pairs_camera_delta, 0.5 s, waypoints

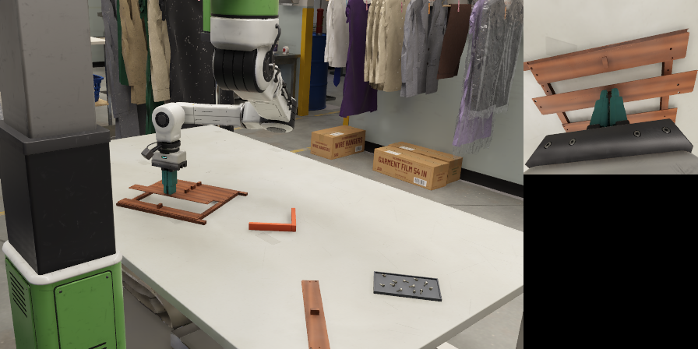R -280 45 1710, -3 95 32, -91 -16 39, 7. Base. Camera 644, 3 -95 -32

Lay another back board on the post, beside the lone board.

position x=-6 y=+20 z=-8 grip=-2 | base forward=+0 left=+0 turn_left=+0.0
